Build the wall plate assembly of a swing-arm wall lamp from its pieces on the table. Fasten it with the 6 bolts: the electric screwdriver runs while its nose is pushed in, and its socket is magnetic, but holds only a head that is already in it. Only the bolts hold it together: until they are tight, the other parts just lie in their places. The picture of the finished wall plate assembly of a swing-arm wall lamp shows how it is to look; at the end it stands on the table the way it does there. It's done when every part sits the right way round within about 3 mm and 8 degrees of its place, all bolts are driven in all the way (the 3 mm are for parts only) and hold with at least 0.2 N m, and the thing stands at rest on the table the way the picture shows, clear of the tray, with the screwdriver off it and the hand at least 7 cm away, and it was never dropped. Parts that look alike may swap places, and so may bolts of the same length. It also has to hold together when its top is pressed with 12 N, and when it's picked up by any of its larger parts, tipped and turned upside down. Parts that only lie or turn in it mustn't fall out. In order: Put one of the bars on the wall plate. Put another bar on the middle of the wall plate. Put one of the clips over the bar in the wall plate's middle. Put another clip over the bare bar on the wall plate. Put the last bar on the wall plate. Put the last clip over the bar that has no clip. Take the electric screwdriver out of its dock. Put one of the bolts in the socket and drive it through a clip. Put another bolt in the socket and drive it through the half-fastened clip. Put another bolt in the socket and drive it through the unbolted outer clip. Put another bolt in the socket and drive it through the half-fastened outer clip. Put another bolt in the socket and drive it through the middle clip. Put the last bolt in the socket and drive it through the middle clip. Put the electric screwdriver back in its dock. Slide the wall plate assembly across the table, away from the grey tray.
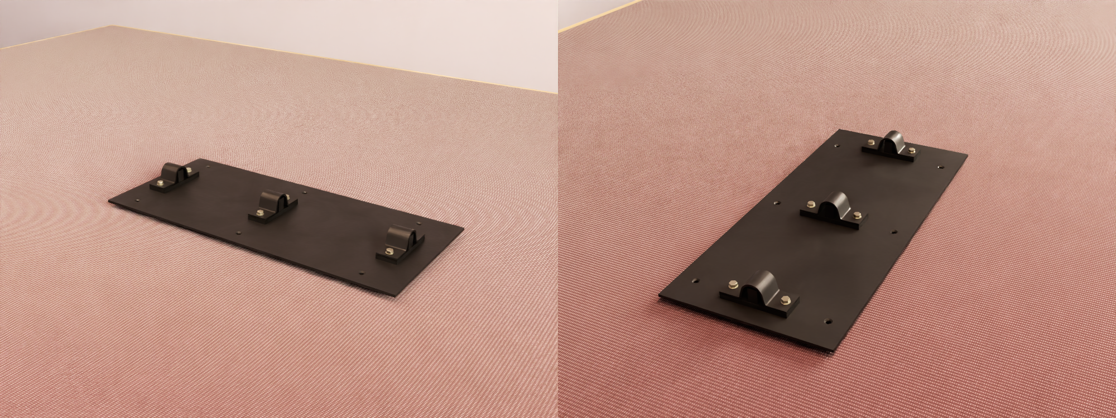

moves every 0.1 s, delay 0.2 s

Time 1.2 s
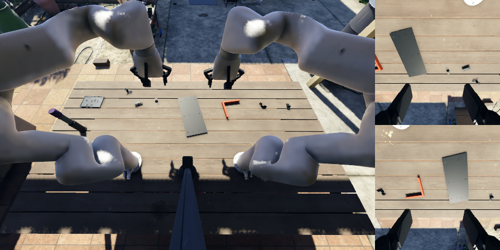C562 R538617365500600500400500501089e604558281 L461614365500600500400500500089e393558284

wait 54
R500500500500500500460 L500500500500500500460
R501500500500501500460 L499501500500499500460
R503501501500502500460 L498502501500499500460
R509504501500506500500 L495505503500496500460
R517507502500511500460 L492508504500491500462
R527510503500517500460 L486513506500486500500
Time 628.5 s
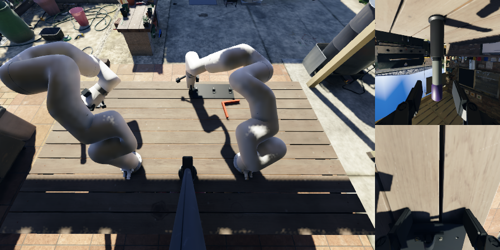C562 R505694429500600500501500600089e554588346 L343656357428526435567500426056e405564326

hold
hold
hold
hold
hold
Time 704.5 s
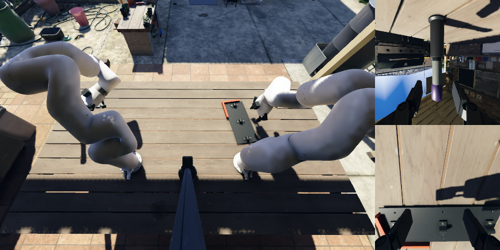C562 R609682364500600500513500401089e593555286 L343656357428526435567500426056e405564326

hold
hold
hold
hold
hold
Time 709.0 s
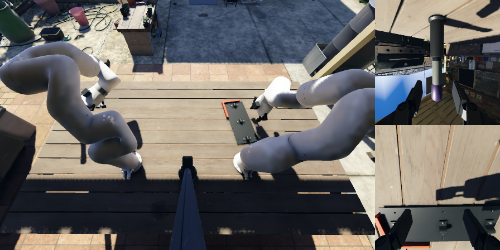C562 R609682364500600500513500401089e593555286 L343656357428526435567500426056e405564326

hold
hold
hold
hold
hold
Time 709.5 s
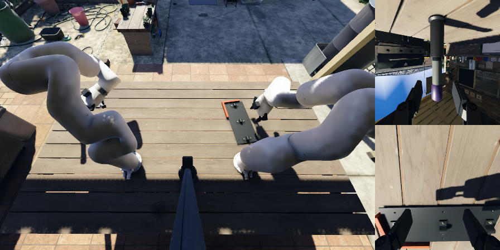C562 R609682364500600500513500401089e593555286 L343656357428526435567500426056e405564326

hold
hold
hold
hold
hold
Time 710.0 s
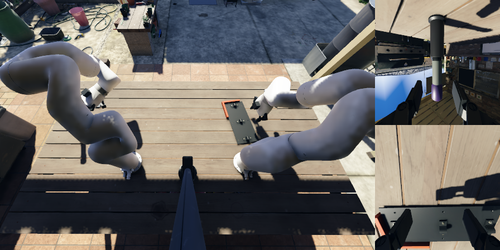C562 R609682364500600500513500401089e593555286 L343656357428526435567500426056e405564326

hold
hold
hold
hold
hold
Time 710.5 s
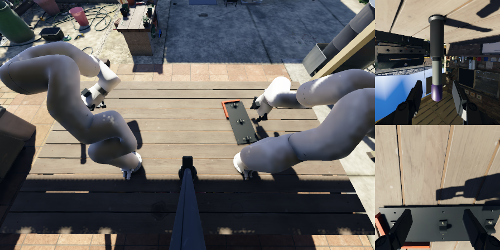C562 R609682364500600500513500401089e593555286 L343656357428526435567500426056e405564326

hold
hold
hold
hold
hold
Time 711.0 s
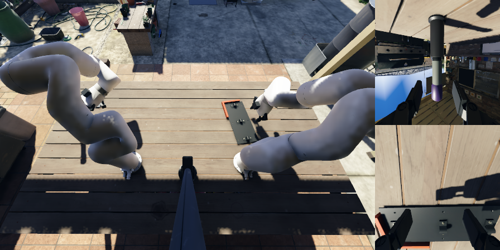C562 R609682364500600500513500401089e593555286 L343656357428526435567500426056e405564326

hold
hold
hold
hold
hold
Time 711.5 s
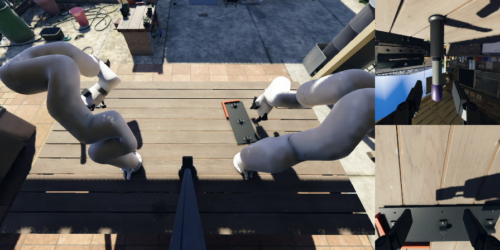C562 R609682364500600500513500401089e593555286 L343656357428526435567500426056e405564326

hold
hold
hold
hold
hold
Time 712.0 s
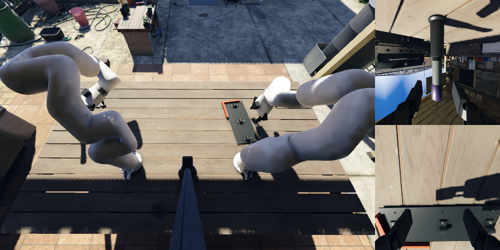C562 R609682364500600500513500401089e593555286 L343656357428526435567500426056e405564326

hold
hold
hold
hold
hold
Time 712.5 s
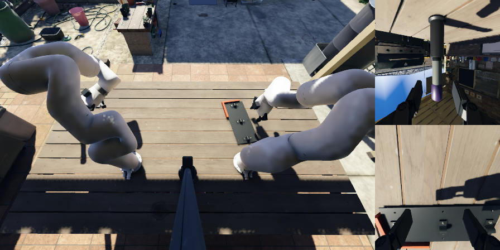C562 R609682364500600500513500401089e593555286 L343656357428526435567500426056e405564326

hold
hold
hold
hold
hold
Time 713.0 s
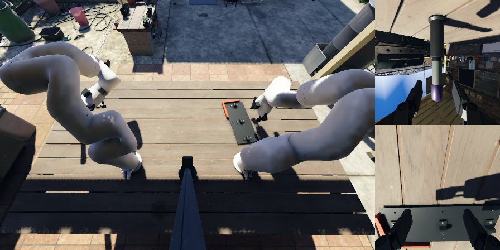C562 R609682364500600500513500401089e593555286 L343656357428526435567500426056e405564326

hold
hold
hold
hold
hold
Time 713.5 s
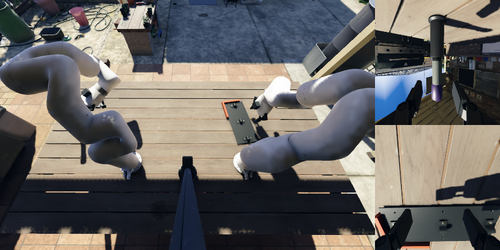C562 R609682364500600500513500401089e593555286 L343656357428526435567500426056e405564326

hold
hold
hold
hold
hold
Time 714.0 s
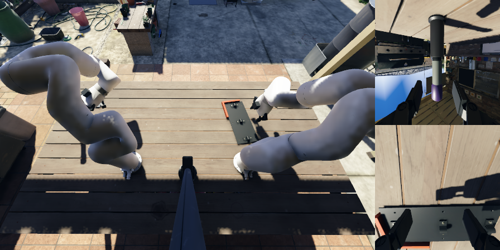C562 R609682364500600500513500401089e593555286 L343656357428526435567500426056e405564326

hold
hold
hold
hold
hold
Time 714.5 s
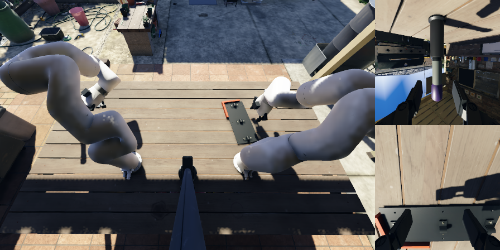C562 R609682364500600500513500401089e593555286 L343656357428526435567500426056e405564326

hold
hold
hold
hold
hold
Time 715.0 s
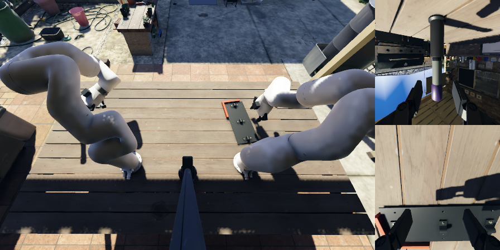C562 R609682364500600500513500401089e593555286 L343656357428526435567500426056e405564326

hold
hold
hold
hold
hold
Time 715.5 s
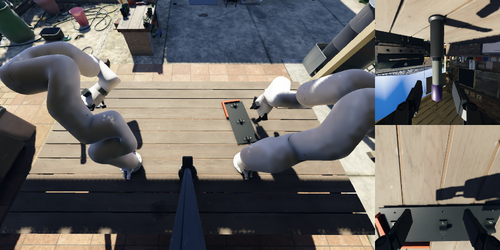C562 R609682364500600500513500401089e593555286 L343656357428526435567500426056e405564326

hold
hold
hold
hold
hold
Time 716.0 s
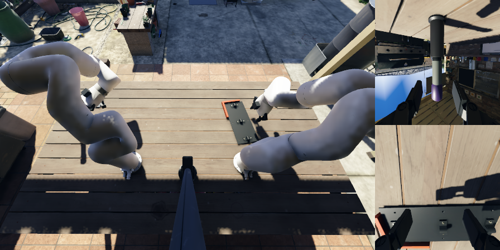C562 R609682364500600500513500401089e593555286 L343656357428526435567500426056e405564326

hold
hold
hold
hold
hold
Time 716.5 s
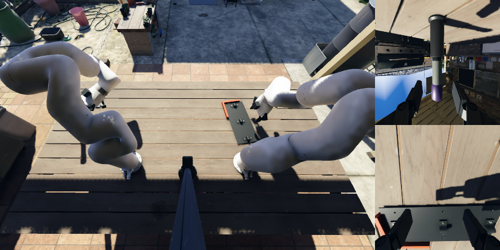C562 R609682364500600500513500401089e593555286 L343656357428526435567500426056e405564326

hold
hold
hold
hold
hold
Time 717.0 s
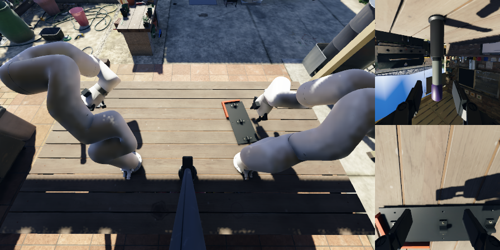C562 R609682364500600500513500401089e593555286 L343656357428526435567500426056e405564326

hold
hold
hold
hold
hold
